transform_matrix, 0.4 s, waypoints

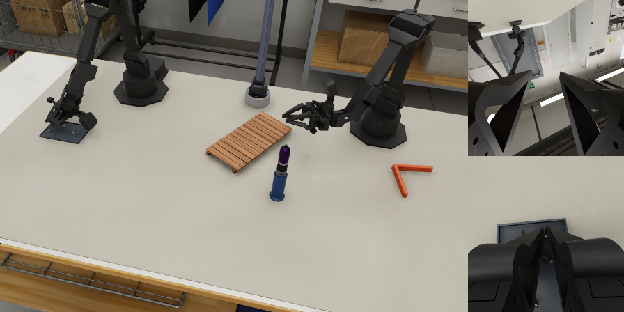R 349 -674 17, -3 -60 -80, -100 5 0, 6. L 333 134 196, 34 -94 1, 91 33 26, 36. Camera 1261 138 887, -72 -12 -69, -21 98 4
right matrix: -0.038 -0.999 -0.032 0.349 -0.800 0.050 -0.598 -0.674 0.598 0.003 -0.801 0.017; gripper: 0.006
left matrix: 0.244 0.908 0.340 0.333 0.083 0.330 -0.940 0.134 -0.966 0.258 0.005 0.196; gripper: 0.036

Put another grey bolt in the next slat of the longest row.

right matrix: -0.011 -1.000 -0.027 0.349 -0.800 0.025 -0.599 -0.672 0.599 0.015 -0.800 0.036; gripper: 0.002
left matrix: 0.245 0.908 0.339 0.333 0.082 0.329 -0.941 0.134 -0.966 0.258 0.007 0.196
